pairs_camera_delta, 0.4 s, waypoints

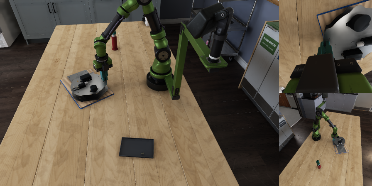R -204 -89 1161, -2 74 67, -84 36 -41, 6. Camera 765, 0 -76 -65

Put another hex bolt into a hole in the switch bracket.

position x=+0 y=+2 z=+2 grip=-6
